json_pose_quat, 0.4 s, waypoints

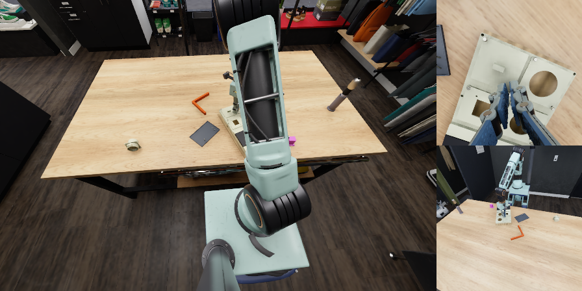R 547 -20 834, -1 0 -100, 84 -54 -1, 6. Base. Camera -14 129 1427, 50 -5 -87, -9 -100 0
{"arm": {"position": [0.547, -0.020, 0.834], "rotation": [0.004, -0.876, -0.482, 0.001], "gripper": 0.006}, "base": [0.000, 0.000, 0.000]}

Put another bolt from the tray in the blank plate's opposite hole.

{"arm": {"position": [0.547, -0.018, 0.832], "gripper": 0.000}}
